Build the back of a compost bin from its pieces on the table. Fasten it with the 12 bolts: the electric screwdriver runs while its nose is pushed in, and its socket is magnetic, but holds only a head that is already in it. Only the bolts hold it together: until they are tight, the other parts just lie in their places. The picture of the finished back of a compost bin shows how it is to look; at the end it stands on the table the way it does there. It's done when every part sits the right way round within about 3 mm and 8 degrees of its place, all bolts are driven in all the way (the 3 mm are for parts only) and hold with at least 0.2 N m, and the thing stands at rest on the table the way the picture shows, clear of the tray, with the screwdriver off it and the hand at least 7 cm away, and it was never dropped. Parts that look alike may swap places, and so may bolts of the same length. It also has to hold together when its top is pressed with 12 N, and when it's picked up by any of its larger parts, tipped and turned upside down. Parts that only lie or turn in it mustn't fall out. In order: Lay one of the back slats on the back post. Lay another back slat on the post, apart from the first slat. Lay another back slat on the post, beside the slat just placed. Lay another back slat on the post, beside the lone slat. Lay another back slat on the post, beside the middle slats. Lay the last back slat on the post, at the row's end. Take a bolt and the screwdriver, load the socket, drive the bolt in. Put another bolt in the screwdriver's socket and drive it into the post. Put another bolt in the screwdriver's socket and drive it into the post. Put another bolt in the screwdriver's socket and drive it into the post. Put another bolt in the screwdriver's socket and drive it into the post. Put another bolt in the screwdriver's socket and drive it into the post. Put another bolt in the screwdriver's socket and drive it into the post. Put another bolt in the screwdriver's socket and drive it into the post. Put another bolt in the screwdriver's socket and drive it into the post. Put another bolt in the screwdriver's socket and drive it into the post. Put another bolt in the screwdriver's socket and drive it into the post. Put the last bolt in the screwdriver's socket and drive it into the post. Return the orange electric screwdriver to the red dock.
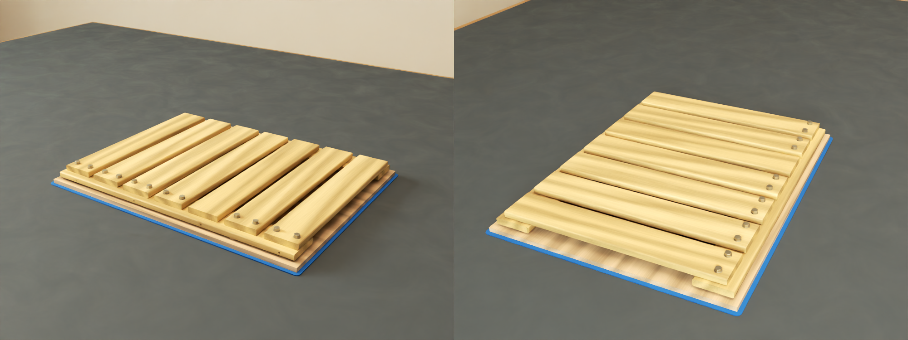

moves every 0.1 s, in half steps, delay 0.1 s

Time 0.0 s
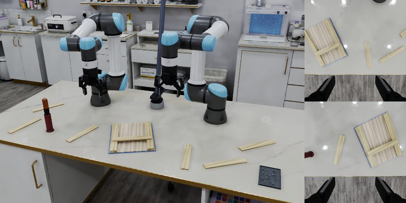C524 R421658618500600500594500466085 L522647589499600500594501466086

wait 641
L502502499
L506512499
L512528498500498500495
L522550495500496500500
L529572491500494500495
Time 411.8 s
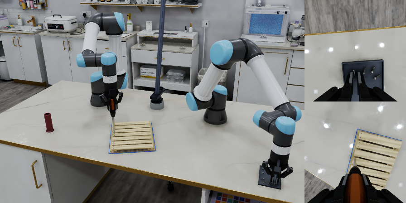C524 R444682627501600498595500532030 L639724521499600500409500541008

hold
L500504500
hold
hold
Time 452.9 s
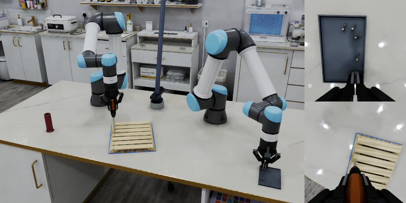C524 R444684632501600498595499532030 L636724547500600500406500533003

hold
hold
hold
hold
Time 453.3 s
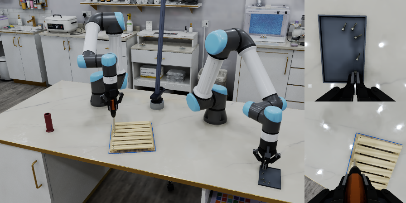C524 R444684632501600498595499532030 L636724547500600500406500533003

hold
R499510503 L498500501
L498498501
L499488498
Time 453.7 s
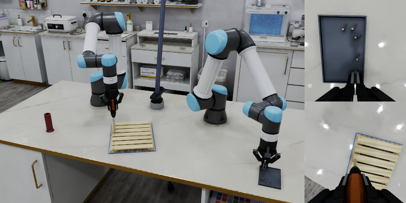C524 R444684632501600498595499532030 L636724547500600500406500533003

L502474499
R500510500 L497460502502504503500
L483456507505512509500
L463460516507526517500
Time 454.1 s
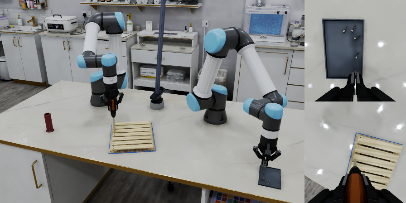C524 R444685632501600498595499532030 L635718548498600501406498535002

L446472523511538524500
L431482529514548533500
L418490534515556540500
L411494538514558545500
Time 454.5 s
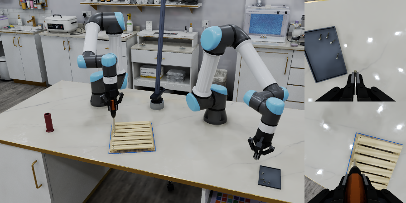C524 R444685632501600498595499532030 L622712553481597512424477561002

R498510501 L409494539511556549500
L410492541509554550500
R500510500 L410492541508550551500
L409492539505546554500
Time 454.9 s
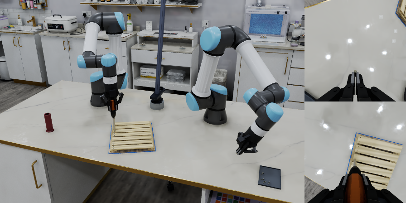C524 R444685632502600498595499532030 L603710562458585531467454583002

L411492538503540555500
L411490538501536555500
L412490535499532556500
L414490534499528556500
